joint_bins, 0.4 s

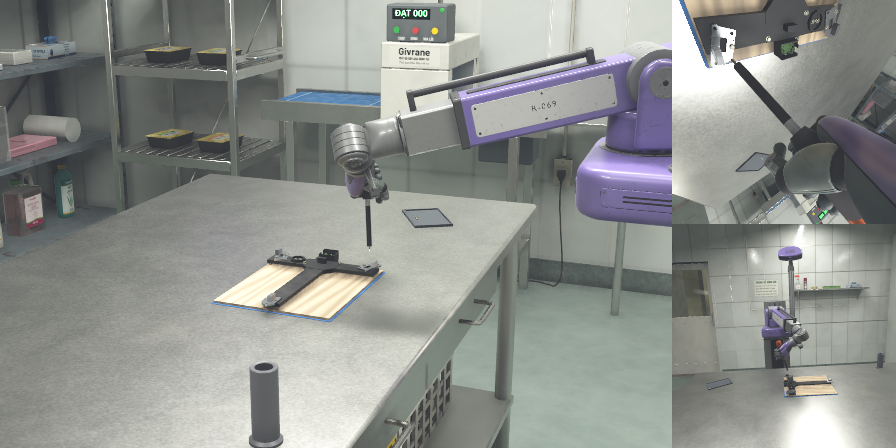R joints -19 77 82 -55 -92 -2, 559 -9 169, -45 -85 -27, 79 -25 -55, 0, tips 36 65 102, 19 31 74, 6 29 74, -8 26 70, -20 27 70. Torso joints 684. Base. Camera -70 1789 652, 37 -89 -28, -92 -38 -1

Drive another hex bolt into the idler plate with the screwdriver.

117 118 132 120 134 137 0 128 128 128 128 128 128 128 128 128 128 128 127 126 127 128 128 128 128 128
